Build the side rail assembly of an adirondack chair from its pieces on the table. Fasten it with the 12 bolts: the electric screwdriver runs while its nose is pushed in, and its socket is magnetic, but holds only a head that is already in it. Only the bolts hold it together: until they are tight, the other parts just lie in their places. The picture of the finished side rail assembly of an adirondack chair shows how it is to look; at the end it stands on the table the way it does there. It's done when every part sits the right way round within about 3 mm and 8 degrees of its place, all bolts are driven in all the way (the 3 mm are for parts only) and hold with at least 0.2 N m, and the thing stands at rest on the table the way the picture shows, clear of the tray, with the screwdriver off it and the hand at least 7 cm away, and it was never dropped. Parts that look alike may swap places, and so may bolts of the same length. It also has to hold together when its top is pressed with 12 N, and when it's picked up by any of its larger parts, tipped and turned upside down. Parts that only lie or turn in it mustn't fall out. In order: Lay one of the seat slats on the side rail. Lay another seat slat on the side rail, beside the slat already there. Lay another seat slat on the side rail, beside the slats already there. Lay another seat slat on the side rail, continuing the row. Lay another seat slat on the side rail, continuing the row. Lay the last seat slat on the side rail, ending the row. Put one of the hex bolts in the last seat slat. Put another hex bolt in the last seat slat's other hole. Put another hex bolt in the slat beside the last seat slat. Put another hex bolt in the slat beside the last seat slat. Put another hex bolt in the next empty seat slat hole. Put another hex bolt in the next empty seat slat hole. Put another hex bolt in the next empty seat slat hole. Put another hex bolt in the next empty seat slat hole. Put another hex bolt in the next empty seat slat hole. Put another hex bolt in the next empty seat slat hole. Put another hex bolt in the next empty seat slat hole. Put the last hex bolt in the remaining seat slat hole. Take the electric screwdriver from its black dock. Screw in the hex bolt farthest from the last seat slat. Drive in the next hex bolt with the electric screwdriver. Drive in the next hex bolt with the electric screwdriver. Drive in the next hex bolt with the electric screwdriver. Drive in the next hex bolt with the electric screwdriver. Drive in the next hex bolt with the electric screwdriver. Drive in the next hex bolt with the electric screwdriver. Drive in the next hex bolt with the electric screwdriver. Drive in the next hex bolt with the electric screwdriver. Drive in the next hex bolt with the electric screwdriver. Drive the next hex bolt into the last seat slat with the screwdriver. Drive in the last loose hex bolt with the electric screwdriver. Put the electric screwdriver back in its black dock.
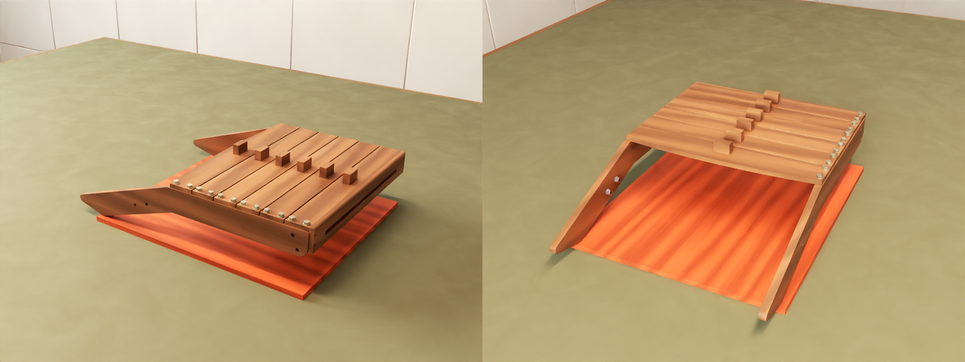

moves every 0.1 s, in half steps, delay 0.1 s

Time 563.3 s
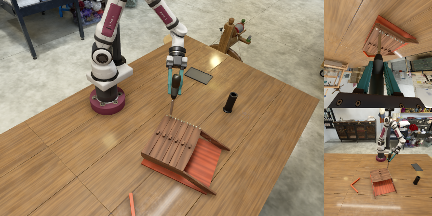C546 R522651419497565424600502498029

R500510504
R500510504
R499508503
R498506501
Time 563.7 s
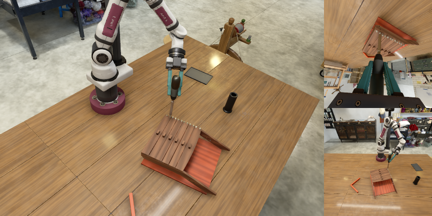C546 R522654419498565424600502498029

R500506500501500502500
R500504500
R501502497502500499500
R500502496503500498500
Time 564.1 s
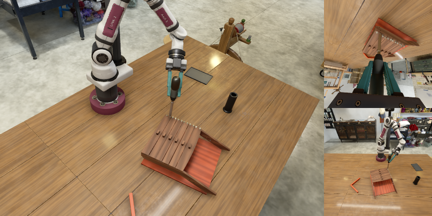C546 R522655419497565424600502498029

R499502494506500499500
R499502494506500499500
R499504494506500499500
R499504494504500500500
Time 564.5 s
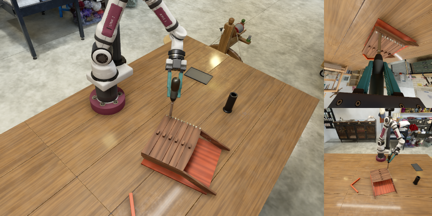C546 R522655418498568426600501498029

R499504494504500500500
hold
R499504498
R499506498
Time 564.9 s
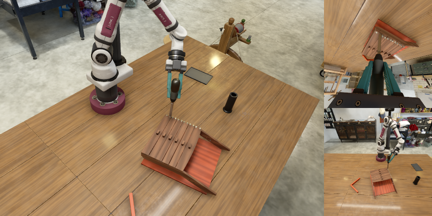C546 R522655417498570429600501498029

hold
R499506498
hold
R498508501
